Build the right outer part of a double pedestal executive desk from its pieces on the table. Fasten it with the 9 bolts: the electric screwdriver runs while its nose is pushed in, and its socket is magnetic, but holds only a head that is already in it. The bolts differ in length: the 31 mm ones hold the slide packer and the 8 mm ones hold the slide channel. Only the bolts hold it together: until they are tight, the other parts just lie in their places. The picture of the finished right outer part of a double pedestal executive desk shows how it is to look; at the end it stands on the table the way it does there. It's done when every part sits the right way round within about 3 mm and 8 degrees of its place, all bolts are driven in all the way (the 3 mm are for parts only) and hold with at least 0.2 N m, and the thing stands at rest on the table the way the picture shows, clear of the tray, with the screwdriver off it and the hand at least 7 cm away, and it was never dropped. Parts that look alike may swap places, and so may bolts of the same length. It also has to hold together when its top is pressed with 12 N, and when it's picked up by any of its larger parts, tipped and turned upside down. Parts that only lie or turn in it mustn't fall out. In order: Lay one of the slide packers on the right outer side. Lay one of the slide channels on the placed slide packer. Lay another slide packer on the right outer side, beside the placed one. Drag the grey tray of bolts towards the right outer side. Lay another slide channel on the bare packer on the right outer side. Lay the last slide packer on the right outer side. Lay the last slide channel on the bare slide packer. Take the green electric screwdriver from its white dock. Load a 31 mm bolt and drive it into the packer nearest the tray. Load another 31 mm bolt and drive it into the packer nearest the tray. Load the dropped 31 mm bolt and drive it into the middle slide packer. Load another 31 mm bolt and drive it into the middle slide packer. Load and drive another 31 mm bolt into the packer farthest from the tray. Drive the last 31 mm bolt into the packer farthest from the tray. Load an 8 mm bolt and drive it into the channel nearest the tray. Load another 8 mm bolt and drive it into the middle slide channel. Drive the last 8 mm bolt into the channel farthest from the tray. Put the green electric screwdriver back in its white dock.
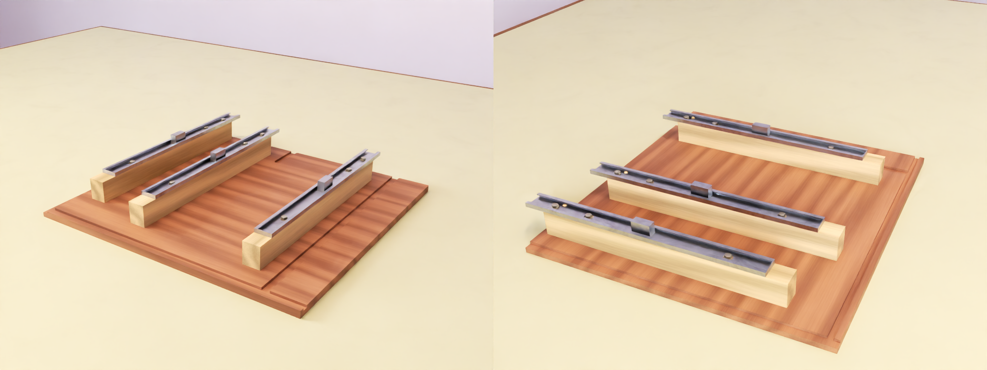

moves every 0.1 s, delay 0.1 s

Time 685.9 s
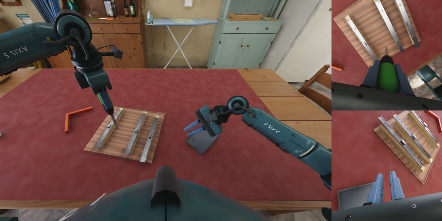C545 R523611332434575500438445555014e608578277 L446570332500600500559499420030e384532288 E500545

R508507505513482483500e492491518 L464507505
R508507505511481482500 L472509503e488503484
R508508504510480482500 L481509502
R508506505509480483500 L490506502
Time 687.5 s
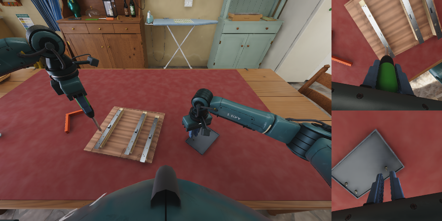C545 R532625337501600500406501467014e594570296 L430577335500600500559500420030e378534280 E500545

hold
hold
R500500500
hold
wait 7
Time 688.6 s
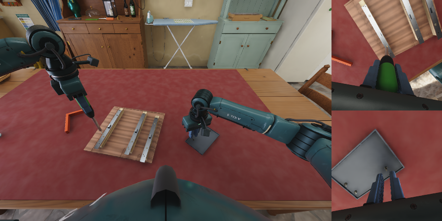C545 R532625337501600500406501467014e594570296 L430577335500600500559500420030e378534280 E500545

hold
hold
hold
hold
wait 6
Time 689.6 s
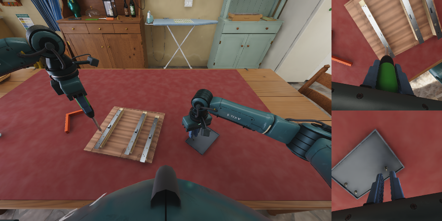C545 R532625337501600500406501467014e594570296 L430577335500600500559500420030e378534280 E500545

hold
hold
hold
hold
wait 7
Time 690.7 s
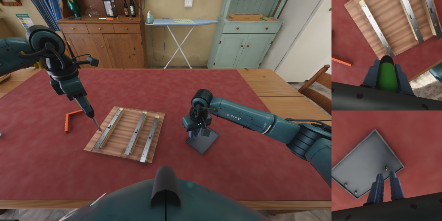C545 R532625337501600500406501467014e594570296 L430577335500600500559500420030e378534280 E500545

hold
L500501499
L500504498
L500505498
L500504499
hold
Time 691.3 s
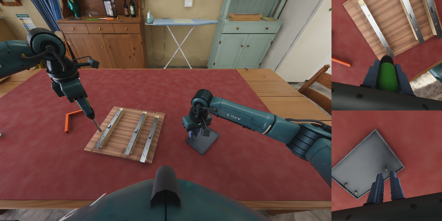C545 R532625337501600500406501467014e594570296 L430579334501600500559500420030e378535280 E500545

hold
hold
hold
hold
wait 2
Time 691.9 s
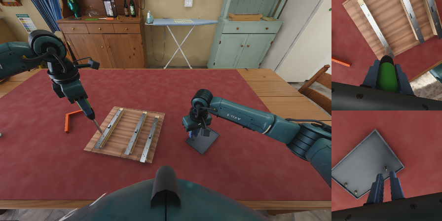C545 R532625337501600500406501467014e594570296 L430579334500600500559500420030e378535280 E500545

hold
hold
hold
hold
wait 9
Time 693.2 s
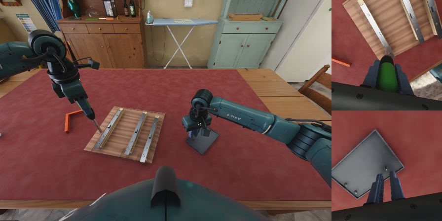C545 R532625337501600500406501467014e594570296 L430579334500600500559500420030e378535280 E500545

hold
hold
hold
hold
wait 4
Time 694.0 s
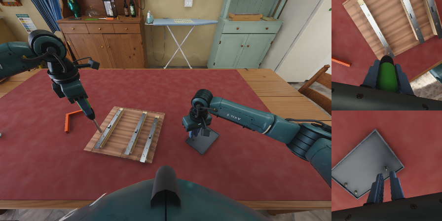C545 R532625337501600500406501467014e594570296 L430579334500600500559500420030e378535280 E500545

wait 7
L499500500
L499501500
L499502500
L500502500
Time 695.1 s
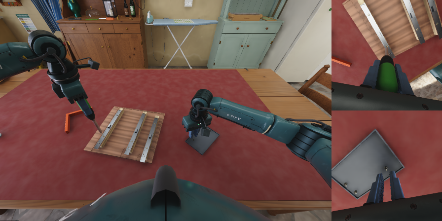C545 R532625337501600500406501467014e594570296 L430580334501600500559500420030e378535280 E500545

L500501500
L500501500
hold
hold
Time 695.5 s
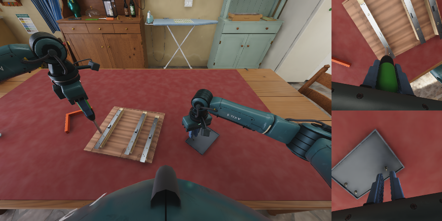C545 R532625337501600500406501467014e594570296 L429581334500600500559500420030e378536280 E500545

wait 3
L500501500
L500504500
L500506500
L500506500
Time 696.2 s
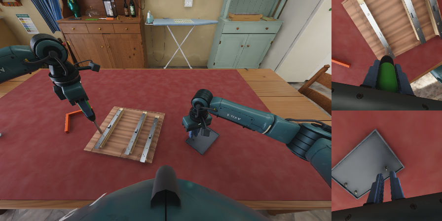C545 R532625337501600500406501467014e594570296 L429582334501600500559500420030e377536280 E500545

L500506499
L500505500
L500505500
L500506500
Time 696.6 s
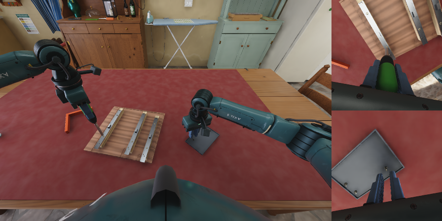C545 R532625337501600500406501467014e594570296 L429585334501600500559500420030e377537279 E500545

L500506500
L500506500
L500507500
hold
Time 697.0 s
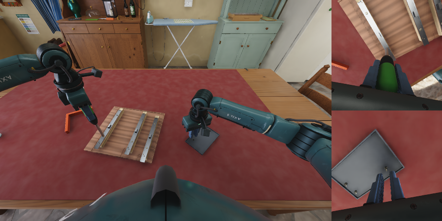C545 R532625337501600500406501467014e594570296 L429587334501600500559500420030e377538280 E500545

hold
hold
hold
hold
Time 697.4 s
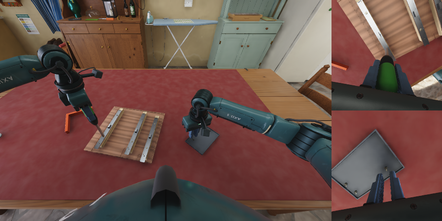C545 R532625337501600500406501467014e594571296 L429587334501600500559500420030e377538280 E500545

Le502525501
L500505500
hold
hold
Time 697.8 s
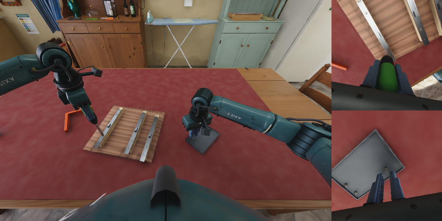C545 R532624337500600500406501467014e595570296 L430586334501600500559500420030e378542280 E500545

hold
L500505500
L500506500
hold
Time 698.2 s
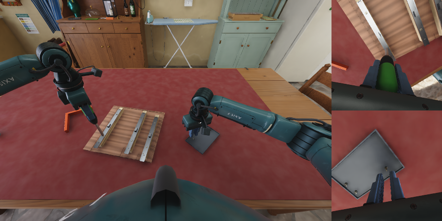C545 R532624337501600500406501467014e594570296 L430586334500600500559500420030e378543280 E500545

hold
hold
L499505500
hold
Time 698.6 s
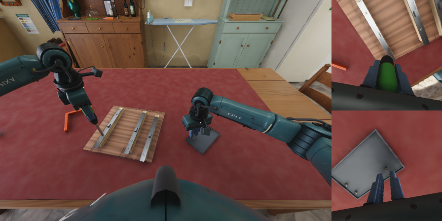C545 R532624337501600500406501467014e594570296 L430586334500600500559500420030e378543280 E500545

L500506500
hold
hold
hold
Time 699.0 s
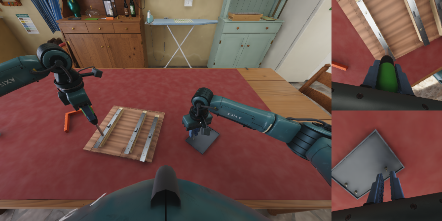C545 R532624337500600500406501467014e594570296 L429587334500600500560500420030e378543280 E500545

hold
hold
hold
L499506500
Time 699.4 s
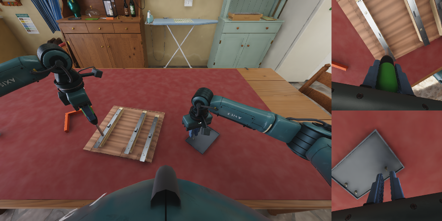C545 R532624337501600500406501467014e594570296 L430587334500600500559500420030e378543280 E500545

hold
hold
hold
hold
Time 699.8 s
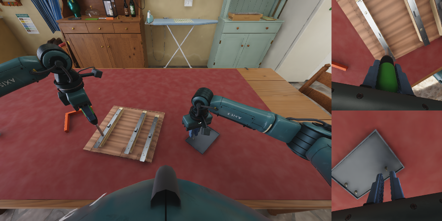C545 R532624337500600500406501467014e594570296 L429587334501600500559500420030e378543280 E500545

hold
hold
L500506500
hold
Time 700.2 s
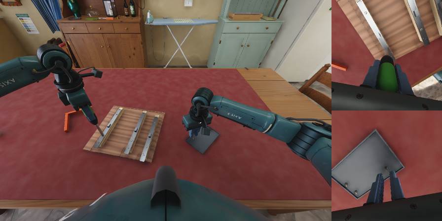C545 R532624337501600500406501467014e594570296 L429587334501600500559500420030e378543280 E500545

hold
hold
hold
hold
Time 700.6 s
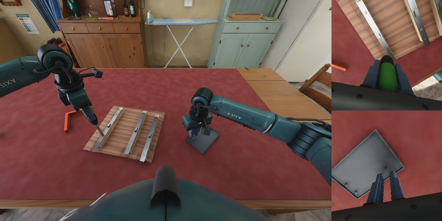C545 R532624337501600500406501467014e594570296 L429587334501600500559500420030e378543280 E500545

hold
hold
L500506500
hold
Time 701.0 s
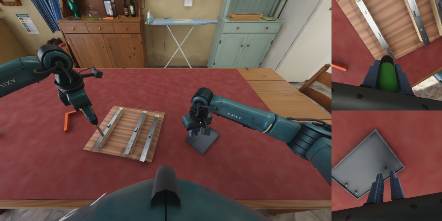C545 R532624337501600500406501467014e594570296 L429587334501600500559500420030e378543280 E500545

hold
R499501500500500500497
R500504498500501500500
R501507496500502500500 L499506500
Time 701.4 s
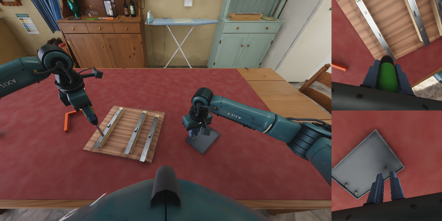C545 R532624337500600500406501467011e595570296 L430588334500600500559500420030e378543280 E500545

R501507496500503500500
R500506497
R500504498500501500500
hold
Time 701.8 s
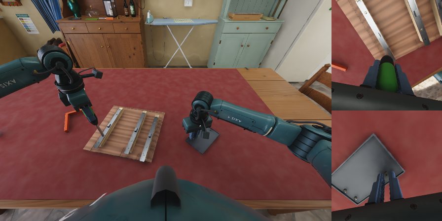C545 R532627335500600500405500470011e595571295 L429588334501600500560500420030e378543280 E500545

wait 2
L500506500
hold
R500500501
R500501501
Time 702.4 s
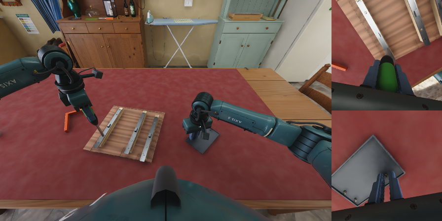C545 R532627335500600500404500471011e595571295 L429588334500600500560500420030e378543280 E500545

R500501501500501500496
hold
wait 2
R500501500
R502501498
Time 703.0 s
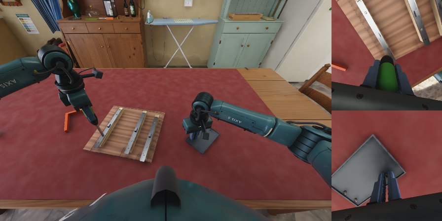C545 R532627335500600501404500471007e595572295 L429588334500600500560500420030e378543280 E500545

R504501496
R505501496
R504501496500499500503
hold
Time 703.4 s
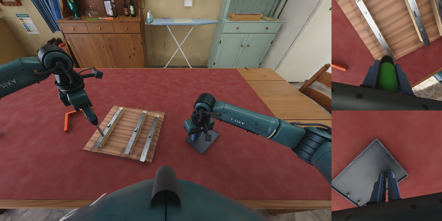C545 R534627333500600501404500471010e598571293 L429588334500600500560500420030e378543280 E500545

R500500500500500500500
R499499504
R498498506
R498499505
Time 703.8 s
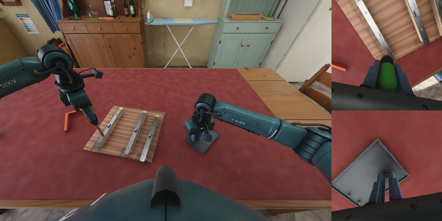C545 R534627334500600501404500471010e597571294 L429588334500600500559500420030e378543280 E500545

hold
hold
hold
hold
R500500500
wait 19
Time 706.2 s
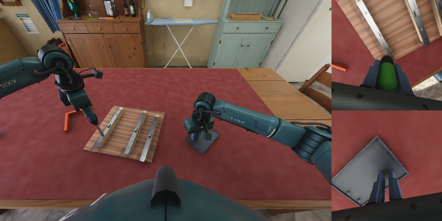C545 R534627335500600501404500471010e597571294 L429588334500600500559500420030e378543280 E500545

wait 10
R499500501500500500503
R499500502500500500503
R499500502500500500503
R499500501500500500495
hold
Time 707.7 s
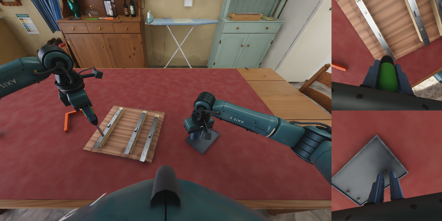C545 R533627335500600501404500471013e596571294 L429588334500600500559500420030e378543280 E500545

R500500501
hold
hold
hold
hold
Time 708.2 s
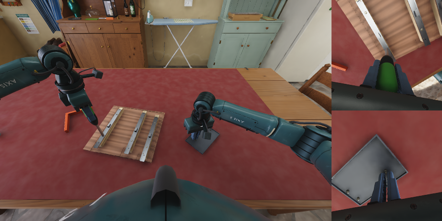C545 R533627335500600501404500471005e596571294 L429588334500600500559500420030e378543280 E500545

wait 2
R500501500
R500505500
R499508500
R499507500
R499505501
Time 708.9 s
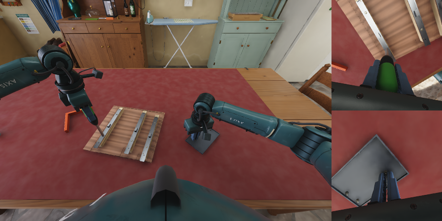C545 R533628335500600501404500471005e596572294 L429588334500600500559500420030e378543280 E500545

hold
hold
R500504500
R500503500500500500495
hold
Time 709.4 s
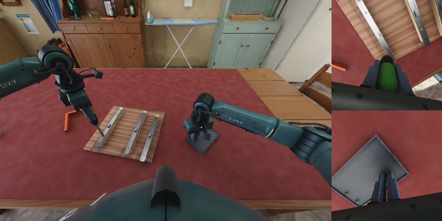C545 R533628335500600501404500471005e596572294 L430588334500600501559500420030e378543280 E500545

R500503501
hold
R500504501
hold
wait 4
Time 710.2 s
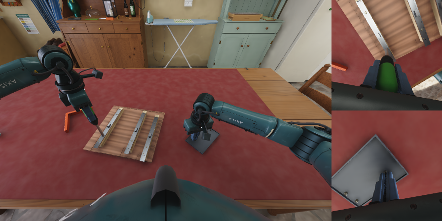C545 R533628335500600501404500471002e596572294 L430588334501600501559500420030e378543280 E500545

L500504500
L500501500
L499498500
L500497500
L500496501
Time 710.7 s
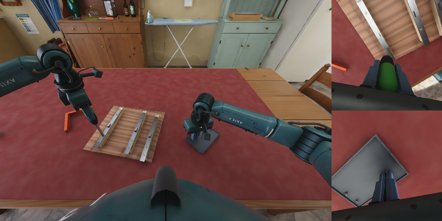C545 R533628335500600500404500471002e596571294 L430587334501600501559500420030e378543280 E500545

L500494501
L500494500
L500497500
hold
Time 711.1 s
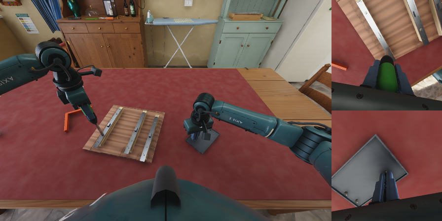C545 R533628335500600500404500471002e596571294 L430586334501600501559500420030e378542280 E500545

hold
hold
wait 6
L500498500500501500500
L500498500500502500500
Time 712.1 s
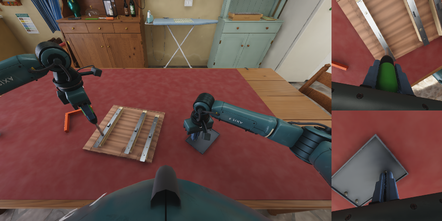C545 R533628335500600500404500471002e596571294 L430586334501600500559500419030e378543280 E500545

L500498500500503500500
L500498500500504500500
L500498500500502500500
L500498501500499501500
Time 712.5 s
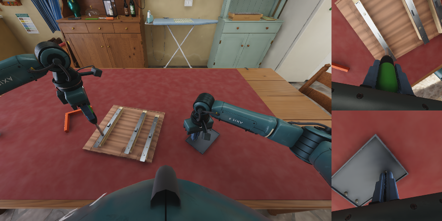C545 R533628335500600500404500471002e596571294 L430586334501600501556500417030e378543280 E500545

L500498501500497501500
L500499500500496500500
hold
hold
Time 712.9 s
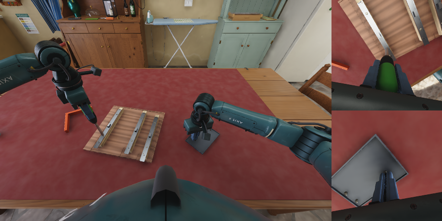C545 R533628335500600500404500471002e596571294 L429585334501600501559500419030e378542280 E500545

hold
hold
Re503489504 Le504519502
hold
hold
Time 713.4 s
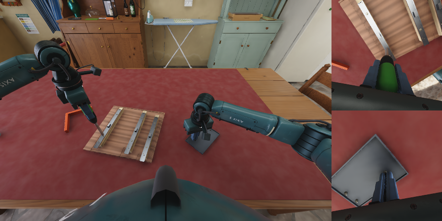C545 R533628335500600501404500471002e597569295 L429585334501600501559500419030e379548280 E500545

hold
hold
hold
hold
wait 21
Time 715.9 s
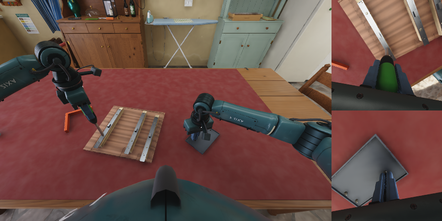C545 R533628335500600501404500471002e597569295 L429585334501600501559500419030e379547280 E500545

hold
R500502500 L501497500
R500499500 L501495500
R500493500500502501500 L502489500500499500500
R499487500500505503500 L505482500500497500500
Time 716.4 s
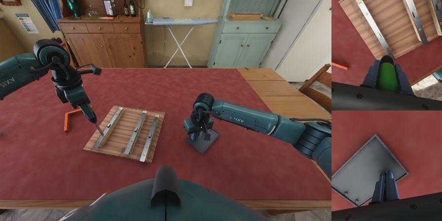C545 R533627335500600501404500472002e597568295 L430583334501600501560500420030e379547280 E500545

R498484499499509507500 L510475499500495500500e505489510
R496482499498514510500 L517471498499493500500e507481512
R494483498497518513500 L524469497499491500500e510474514
R492485497496522515500e513502487 L530470496500489500500e512468516
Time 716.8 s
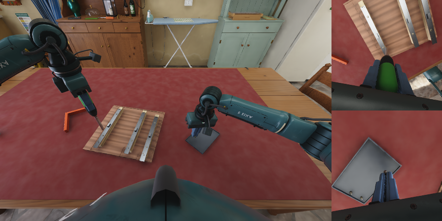C545 R531621335485599500401485492002e601568292 L437573333501600500568500427030e382541286 E500545

R492489496494524516500 L535475495500489500500e515469517
R491488497493524517500 L539477495500488500500e519471517
R489485497492523518500 L541479495500488500500e523472518
R489488495490522517500 L542484494500488500500
